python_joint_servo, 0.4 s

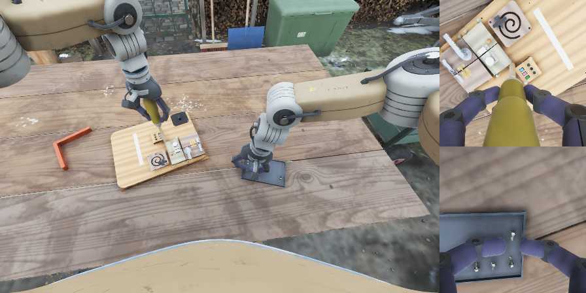R joints 85 10 -114 89 -58 -7 93, 370 -95 17, 3 12 -99, 24 96 12, 13, tips 0 -15 130, 0 14 131. L joints 98 10 -106 57 -83 14 35, 484 203 154, -3 1 -100, 19 98 1, 21, tips 0 19 145, 0 -19 146. Torso joints 500. Base. Head 0 57. Camera 93 0 595, 54 0 -84, 0 -100 0
right.servo_j([1.475, 0.175, -1.981, 1.559, -1.014, -0.123, 1.615])
right.gripper.move(0.013)
right.move_thumb(0.000, -0.015, 0.130)
right.move_index(0.000, 0.014, 0.131)
left.servo_j([1.715, 0.178, -1.843, 0.993, -1.450, 0.239, 0.620])
left.gripper.move(0.021)
left.move_thumb(0.000, 0.019, 0.145)
left.move_index(0.000, -0.019, 0.146)
torso.move(0.500)
base.move(0.000, 0.000, 0.000)
head.move(-0.001, 0.994)

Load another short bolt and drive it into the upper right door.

left.servo_j([1.716, 0.184, -1.837, 1.009, -1.452, 0.233, 0.630])
left.gripper.move(0.007)
left.move_thumb(0.000, -0.010, 0.131)
left.move_index(0.000, 0.024, 0.120)
